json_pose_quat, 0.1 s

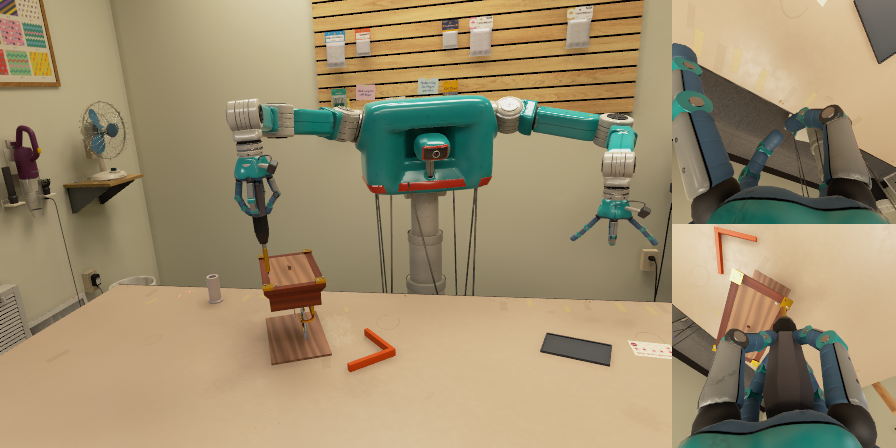R 569 -511 394, -1 3 -100, -15 -99 -3, 25, tips 0 -19 122, 19 0 122, 0 19 123, -17 0 122. L 456 402 201, 0 0 -100, 87 -50 0, 9, tips 0 11 111, 96 0 109, 0 -11 111, -92 0 112. Base. Camera 1636 -368 643, -96 3 -27, 5 100 -7
{"right": {"position": [0.569, -0.511, 0.394], "rotation": [0.015, -0.997, 0.076, 0.004], "gripper": 0.025, "thumb": [0.000, -0.019, 0.122], "index": [0.019, 0.000, 0.122], "middle": [0.000, 0.019, 0.123], "ring": [-0.017, 0.000, 0.122]}, "left": {"position": [0.456, 0.402, 0.201], "rotation": [0.000, -0.866, -0.500, -0.002], "gripper": 0.009, "thumb": [0.000, 0.011, 0.111], "index": [0.096, 0.000, 0.109], "middle": [0.000, -0.011, 0.111], "ring": [-0.092, 0.000, 0.112]}, "base": [0.000, 0.000, 0.000]}

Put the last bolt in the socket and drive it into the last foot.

{"right": {"position": [0.571, -0.527, 0.388], "rotation": [0.002, -0.996, 0.085, 0.001], "gripper": 0.010, "thumb": [0.001, 0.006, 0.107], "index": [-0.015, -0.003, 0.096], "middle": [0.006, -0.015, 0.099], "ring": [0.008, -0.003, 0.107]}, "left": {"position": [0.455, 0.403, 0.202], "thumb": [0.000, 0.011, 0.112], "ring": [-0.096, 0.000, 0.108]}}
